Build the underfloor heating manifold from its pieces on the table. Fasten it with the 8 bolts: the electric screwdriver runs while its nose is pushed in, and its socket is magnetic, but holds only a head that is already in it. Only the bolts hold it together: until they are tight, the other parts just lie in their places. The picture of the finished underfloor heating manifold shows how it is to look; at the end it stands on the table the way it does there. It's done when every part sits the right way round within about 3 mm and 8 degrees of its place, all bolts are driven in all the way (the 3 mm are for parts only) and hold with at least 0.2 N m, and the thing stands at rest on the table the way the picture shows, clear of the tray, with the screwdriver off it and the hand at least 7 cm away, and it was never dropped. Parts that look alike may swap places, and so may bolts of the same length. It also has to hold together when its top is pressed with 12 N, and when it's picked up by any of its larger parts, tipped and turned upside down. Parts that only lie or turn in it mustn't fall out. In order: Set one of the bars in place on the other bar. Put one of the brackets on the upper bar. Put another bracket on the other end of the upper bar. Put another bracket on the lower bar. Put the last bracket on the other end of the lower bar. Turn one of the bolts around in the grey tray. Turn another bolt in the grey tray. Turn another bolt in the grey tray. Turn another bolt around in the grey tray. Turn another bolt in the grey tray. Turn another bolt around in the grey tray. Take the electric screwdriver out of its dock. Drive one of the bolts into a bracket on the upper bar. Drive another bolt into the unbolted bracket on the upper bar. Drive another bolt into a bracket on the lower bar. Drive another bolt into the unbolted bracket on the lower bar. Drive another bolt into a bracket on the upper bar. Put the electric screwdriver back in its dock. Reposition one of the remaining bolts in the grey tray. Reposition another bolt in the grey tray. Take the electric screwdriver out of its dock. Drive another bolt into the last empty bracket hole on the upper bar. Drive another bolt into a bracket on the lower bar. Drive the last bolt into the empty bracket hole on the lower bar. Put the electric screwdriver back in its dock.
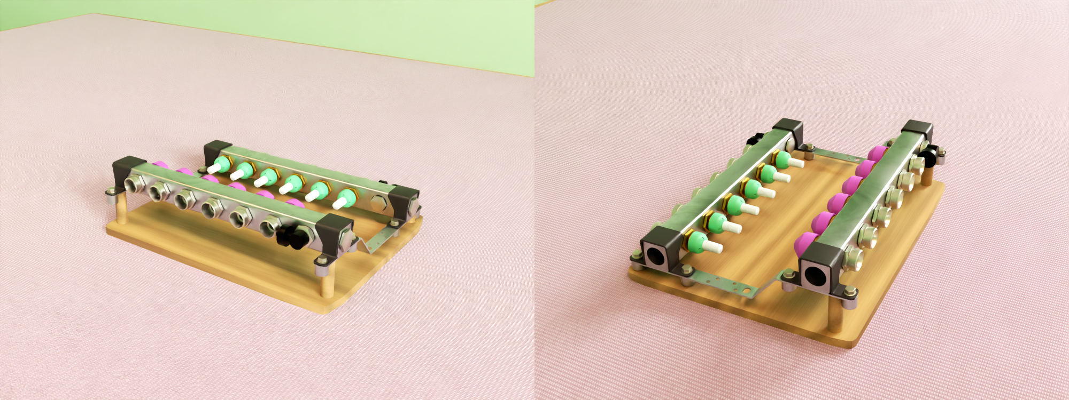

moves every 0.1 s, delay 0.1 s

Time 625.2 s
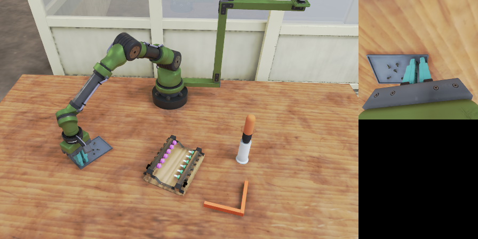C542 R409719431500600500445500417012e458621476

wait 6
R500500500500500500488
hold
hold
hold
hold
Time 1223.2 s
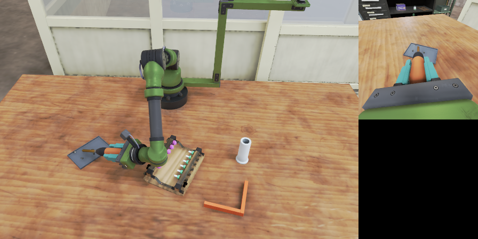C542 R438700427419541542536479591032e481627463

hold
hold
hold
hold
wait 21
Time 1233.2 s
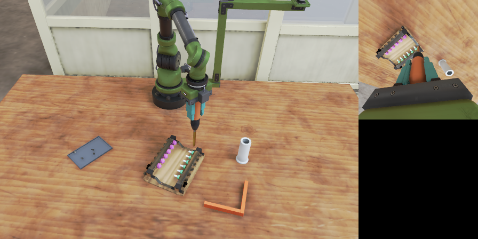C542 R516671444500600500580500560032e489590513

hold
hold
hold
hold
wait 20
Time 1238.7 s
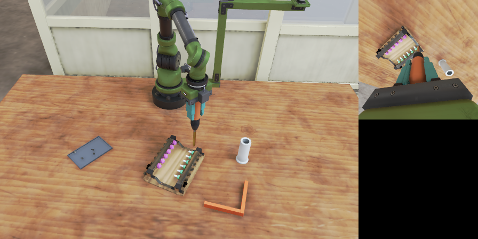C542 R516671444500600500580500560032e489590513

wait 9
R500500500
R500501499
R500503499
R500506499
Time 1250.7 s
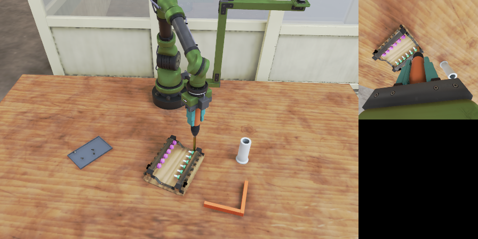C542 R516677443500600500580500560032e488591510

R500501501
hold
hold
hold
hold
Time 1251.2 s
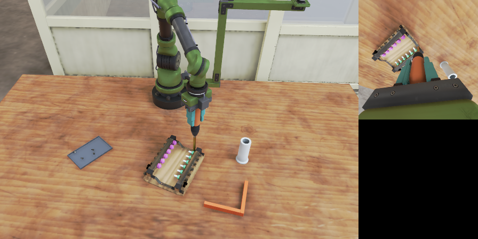C542 R516678443500600500580500560032e488591510

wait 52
R501501499
R501502499
R501503500
R500504500
R500504500
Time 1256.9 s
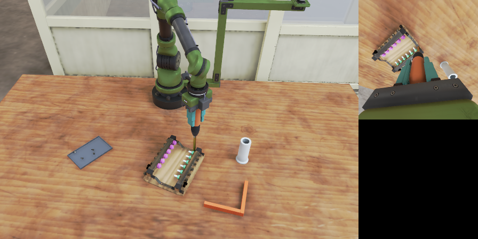C542 R516678443499600500580501560032e488591509

R499504500
hold
hold
R500503500
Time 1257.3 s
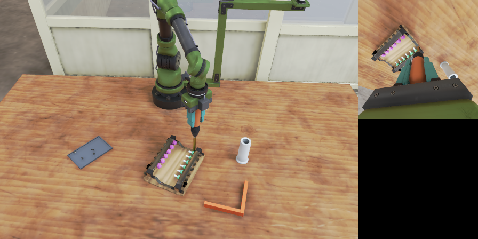C542 R516678443500600500580500560032e488591509

hold
hold
hold
hold
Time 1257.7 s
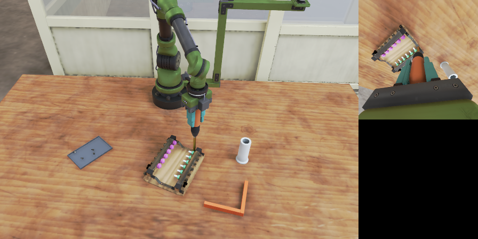C542 R516678443499600500580500560032e488591509

hold
hold
hold
hold
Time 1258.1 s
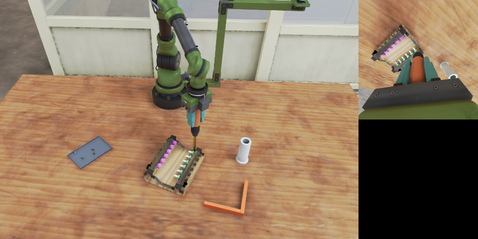C542 R516678443499600500580500560032e488591509

hold
hold
hold
hold
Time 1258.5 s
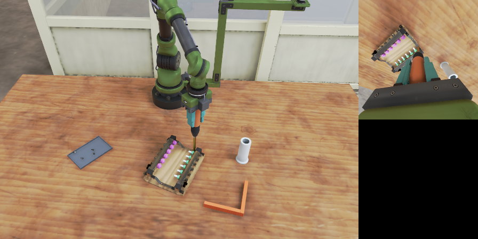C542 R516678443499600500580500560032e488591509

hold
hold
hold
hold
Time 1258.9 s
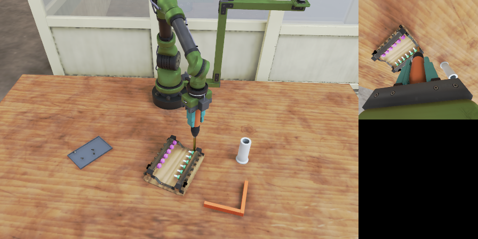C542 R516678443499600500580500560032e488591509

hold
R500503500
hold
R500504500
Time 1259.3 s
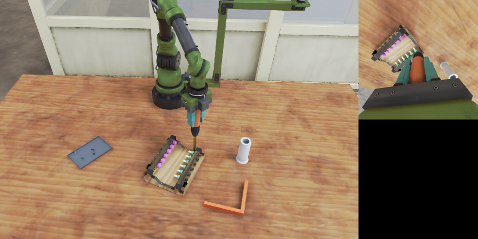C542 R516679443499600500580500560032e488591509

hold
hold
R500504500
R499504500
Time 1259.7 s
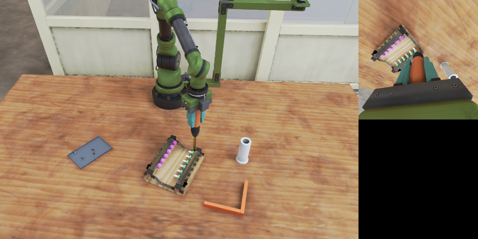C542 R516679443499600500580500560032e488591508

R499504500
hold
hold
hold
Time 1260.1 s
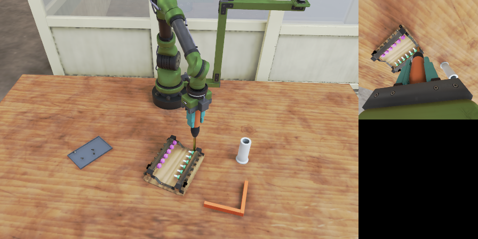C542 R516679443500600500580500560032e488591508

hold
hold
hold
hold
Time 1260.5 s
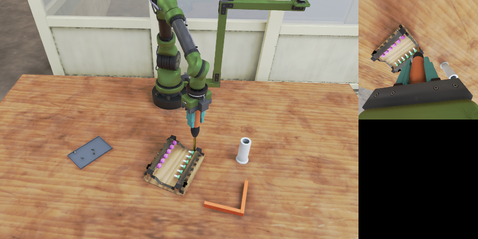C542 R516679443500600500580500560031e488591508

hold
hold
hold
hold
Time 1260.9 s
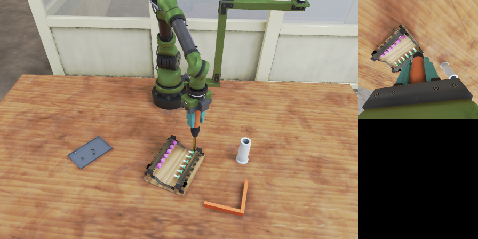C542 R516679443500600500580500560032e488591508

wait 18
R500501500
R499494500500498500500
R499490500500496500500
R499492500
hold
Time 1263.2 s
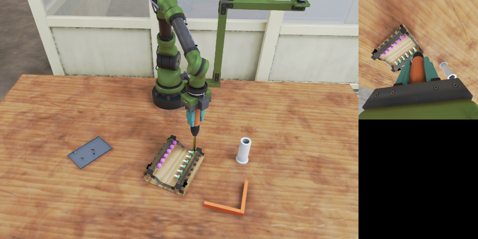C542 R516677443500600500578500563032e488591510

hold
hold
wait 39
R501497500
R501494501
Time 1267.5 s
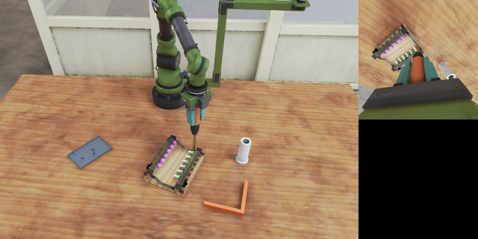C542 R516676443500600501578500563032e488591510

R501490501
R501485500
R501484500
R500488500
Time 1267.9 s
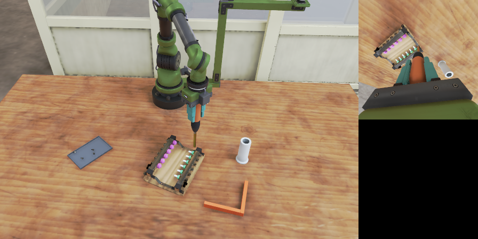C542 R516671443500600500578500563032e489590512

R499492499
hold
hold
hold
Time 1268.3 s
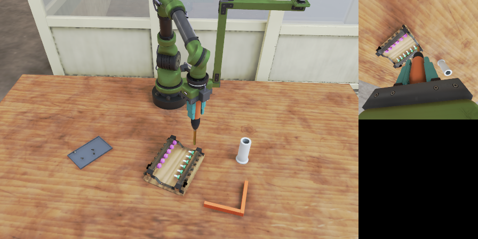C542 R516669443500600500578500563032e489590512

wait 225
R500496500
R500491500
R494485499499499503500
R483480496499496509500
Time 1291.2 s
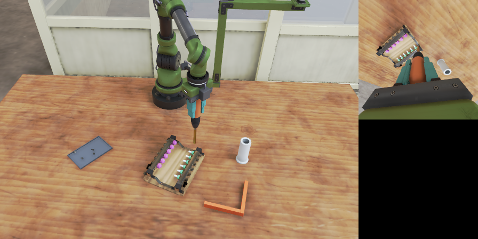C542 R515666443498600500577502563032e489590513

R470483493500493516500
R457494489502490522500
R450505487505488525500e492506478
R450512487508489526500
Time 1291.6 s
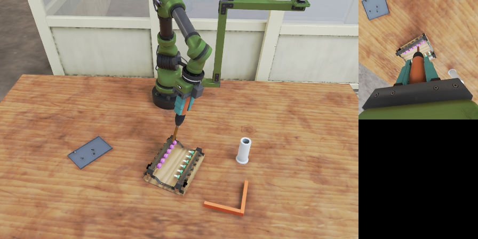C542 R496664438464593501562522575032e488591509

R452517488511490525500
R454521491514491524500
R455523492516492522500
R458525493518494521500
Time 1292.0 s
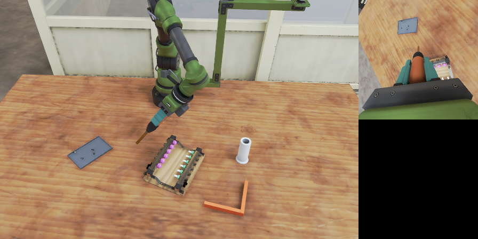C542 R476673434435574513544523587032e486597494

R461527493519496519500
R463531494520497517500
R466534495520498514500
R471536495518499511500
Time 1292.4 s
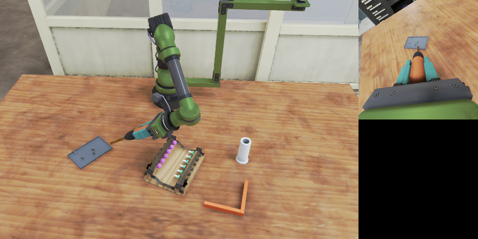C542 R461687432419551529537506593032e487610477

R478534496514500509500
R487530497509500506500e499529476
R493523498505500503500
R497515499
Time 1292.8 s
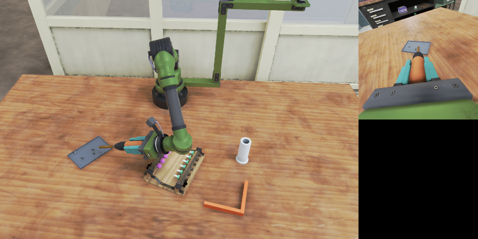C542 R455698431416541535537497593032e487622466

R499508499
R500504499
hold
R500499500
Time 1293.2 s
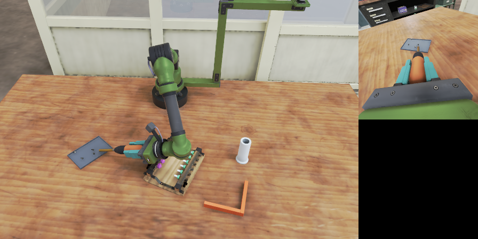C542 R455700430416541535537497593032e487624465

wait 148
R499500500
R496501501
R492502503
R488504505
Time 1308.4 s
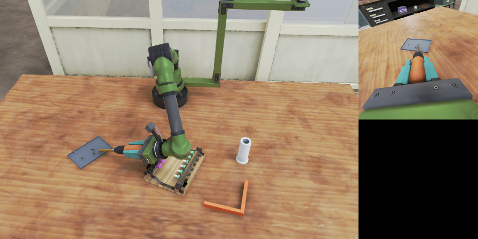C542 R454700431416541535537497593032e486624465

R487505506
R489505505
R493503503
R497501501
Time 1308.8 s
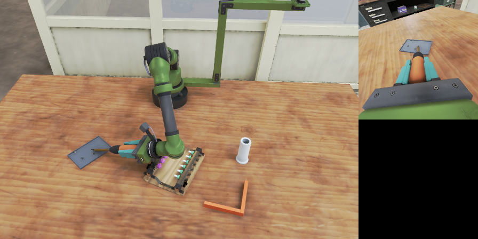C542 R449703433416541535537497593032e484624465

R499500500
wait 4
R500500500
R497500501
R494500503
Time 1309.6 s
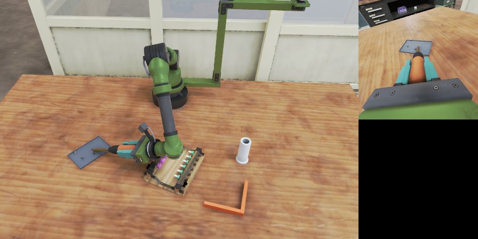C542 R448703433416541535537497593032e483624465

R490499505
R487499506
R485499507
R485500507
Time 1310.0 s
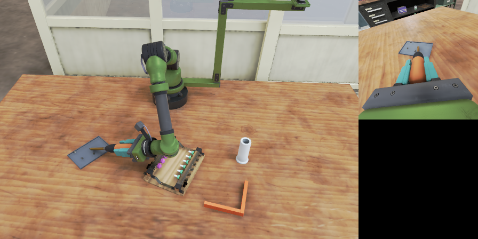C542 R444703435416541535537497593032e480622467

R488500505
R491500503
R494500502
R496500502
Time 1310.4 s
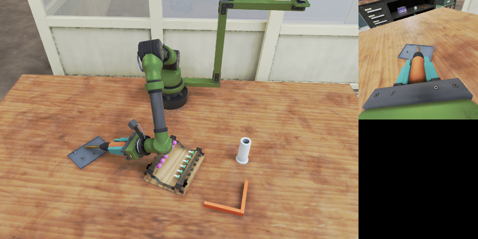C542 R439703437416541535537497593032e478621468

R497500501
R498499501
R498500501
hold
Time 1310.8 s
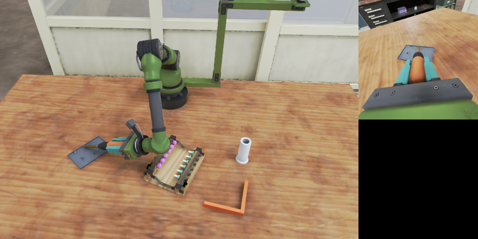C542 R438703438416541535537497593032e478621468

hold
hold
R502498499
R506496498
R511493495e503500499
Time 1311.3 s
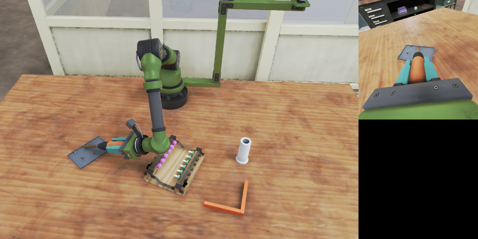C542 R439702437416541535537497593032e479620468

R514492492
R513493493
R509495496
R504497499
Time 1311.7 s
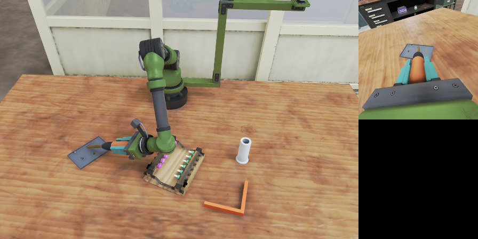C542 R444700435416541535537497593032e481620468

hold
hold
hold
hold
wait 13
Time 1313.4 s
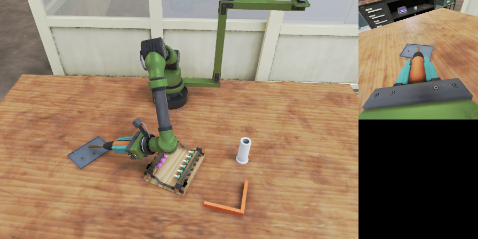C542 R444699435416541535537497593032e481620468

hold
hold
hold
hold
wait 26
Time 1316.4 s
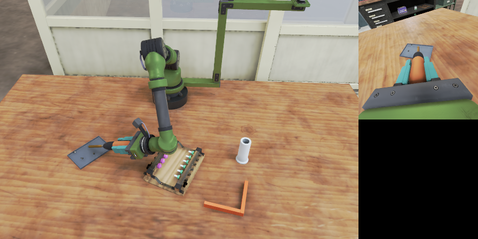C542 R444699435416541535537497593032e481620468

hold
hold
hold
hold
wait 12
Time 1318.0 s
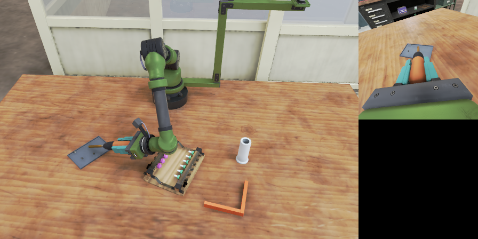C542 R444699435416541535537497593032e481620468

hold
hold
hold
hold
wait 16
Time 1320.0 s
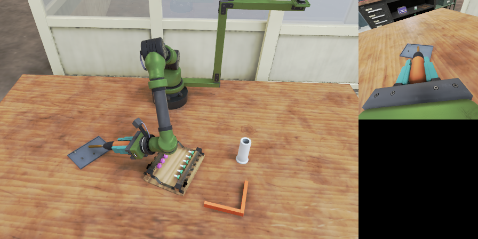C542 R444699435416541535537497593032e481620468

hold
hold
hold
hold
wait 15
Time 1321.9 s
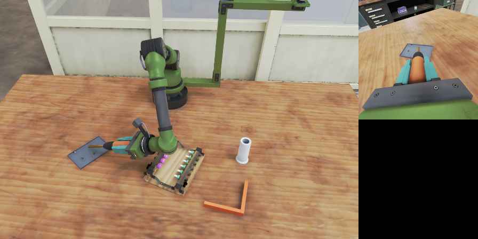C542 R444699435416541535537497593032e481620468

hold
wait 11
R500498500
R501494500
R503489501500499499500
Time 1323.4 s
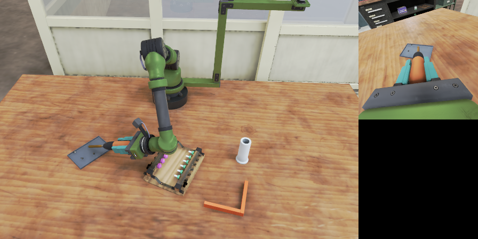C542 R444699435416541535537497593032e481620468

R509481504500497494500
R515474508500494489500
R523470510500491483500
R530469511500489478500
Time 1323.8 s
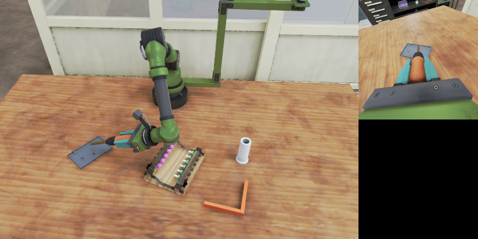C542 R450689438421555527528492596032e481608480

R534469512500487476500
R535471514500486476500
R535473516501485475500
R536474517501483474500
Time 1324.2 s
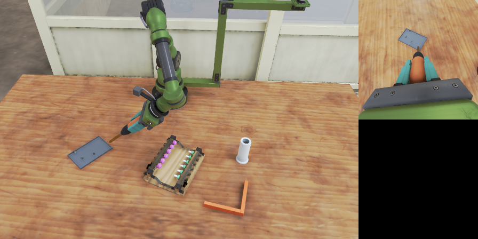C542 R463678443439578514507487599032e482594503

R537474517501482474500
R539475517501482474500
R538479516500483474500
R535484514500483476500
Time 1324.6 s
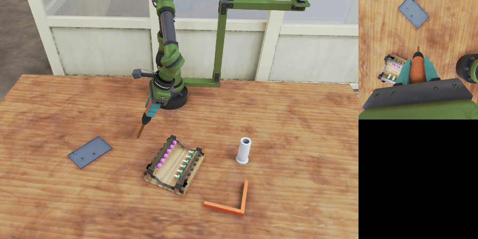C542 R480667450471596503476490596032e491589524

R529491511501485480500
R522497508501489484500
R513503504500494491500
R505505502500497496500
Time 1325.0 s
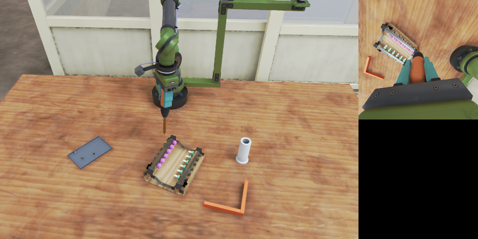C542 R491665454499600500456500590032e495588530

R501504501
hold
hold
hold
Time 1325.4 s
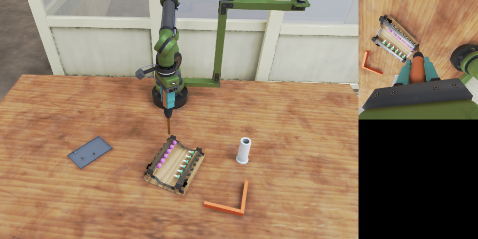C542 R491666454500600500455500589032e495588529

hold
hold
hold
hold
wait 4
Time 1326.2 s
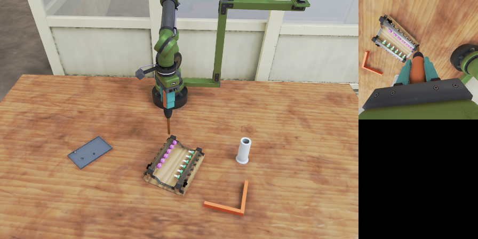C542 R491666454500600500455500589032e495588529

hold
hold
hold
hold
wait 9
